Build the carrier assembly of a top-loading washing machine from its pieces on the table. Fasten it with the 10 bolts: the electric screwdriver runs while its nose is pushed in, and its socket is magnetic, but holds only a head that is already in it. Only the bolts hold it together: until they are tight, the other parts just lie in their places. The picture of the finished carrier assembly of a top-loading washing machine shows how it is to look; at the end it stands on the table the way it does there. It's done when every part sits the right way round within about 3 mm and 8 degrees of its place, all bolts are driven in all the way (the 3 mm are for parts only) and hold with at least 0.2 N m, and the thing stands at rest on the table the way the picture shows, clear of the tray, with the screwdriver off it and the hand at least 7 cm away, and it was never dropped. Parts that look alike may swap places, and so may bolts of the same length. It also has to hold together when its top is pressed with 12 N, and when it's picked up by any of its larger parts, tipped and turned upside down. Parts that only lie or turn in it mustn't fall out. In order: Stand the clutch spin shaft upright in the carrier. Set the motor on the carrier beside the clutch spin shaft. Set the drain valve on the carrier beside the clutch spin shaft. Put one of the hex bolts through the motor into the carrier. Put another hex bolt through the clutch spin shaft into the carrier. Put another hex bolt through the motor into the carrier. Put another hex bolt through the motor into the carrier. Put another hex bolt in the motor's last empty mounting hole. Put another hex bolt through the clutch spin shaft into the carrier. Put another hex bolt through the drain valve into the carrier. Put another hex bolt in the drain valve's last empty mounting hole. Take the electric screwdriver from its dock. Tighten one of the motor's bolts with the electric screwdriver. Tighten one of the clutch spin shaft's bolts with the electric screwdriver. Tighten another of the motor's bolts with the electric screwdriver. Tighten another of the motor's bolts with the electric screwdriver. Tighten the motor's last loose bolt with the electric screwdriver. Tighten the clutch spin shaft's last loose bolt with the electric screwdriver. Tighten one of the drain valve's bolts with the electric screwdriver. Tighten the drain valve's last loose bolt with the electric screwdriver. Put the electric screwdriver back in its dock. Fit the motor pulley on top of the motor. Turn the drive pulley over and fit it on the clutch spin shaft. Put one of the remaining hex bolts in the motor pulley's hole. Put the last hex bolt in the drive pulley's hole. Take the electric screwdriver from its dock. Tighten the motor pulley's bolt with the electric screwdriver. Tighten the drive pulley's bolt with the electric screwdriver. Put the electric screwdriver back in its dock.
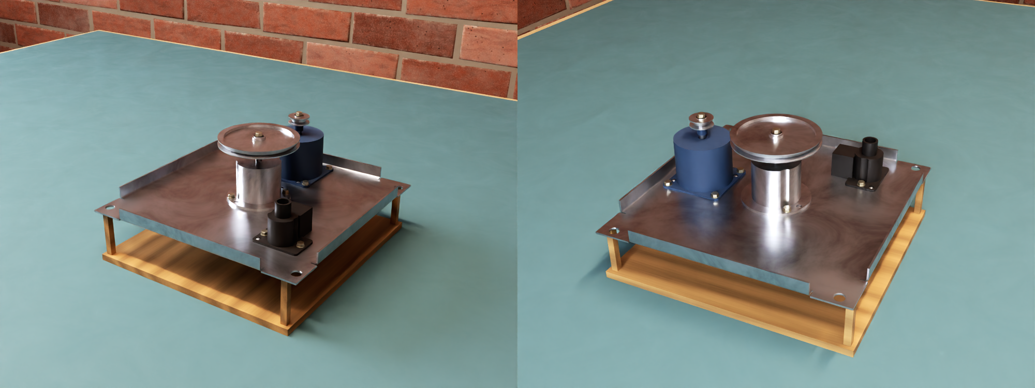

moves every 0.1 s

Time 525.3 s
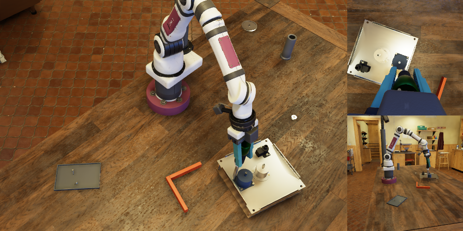C553 R557735385517597481425500434034

R497493496
R494489492
R493486488
R495486486
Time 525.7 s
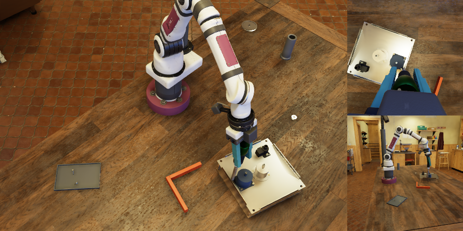C553 R555731382517597481425500434034

R501490484
R507495483
R512499486
R515502491
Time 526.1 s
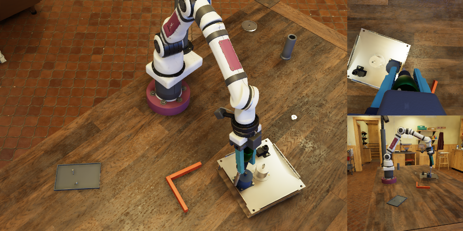C553 R557729376517597481425500434034

R514504496
R510505499
R506504500
R502503501
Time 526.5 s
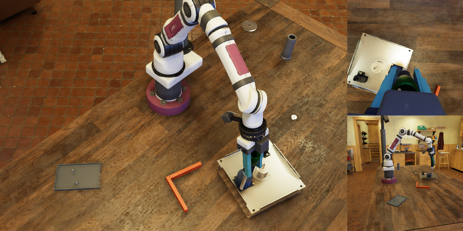C553 R562731375517597480425500434034

hold
R500500501
hold
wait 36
R500500500
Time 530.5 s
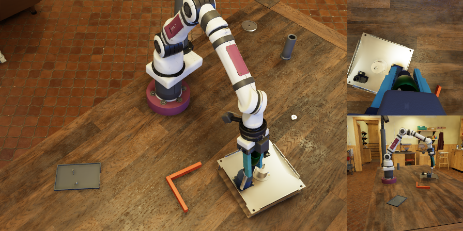C553 R562732375517597480425500434034

R500502499
R501504499
R501504500
R500505501
